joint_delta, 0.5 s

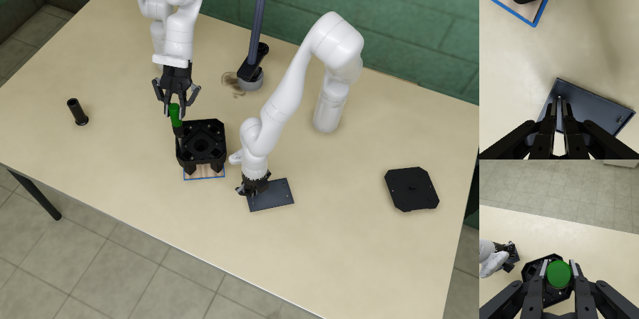R joints 15 12 -41 103 38 49 118, 450 -31 1084, 52 11 -85, 21 -98 0, 31. L joints 1 40 -22 114 27 31 76, 448 214 794, 0 0 -100, -89 47 0, 6. Camera 1017 433 1987, -47 -22 -85, -43 90 1

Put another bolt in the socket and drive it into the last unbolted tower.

R494499499500492497507469 L468490471532540458571504
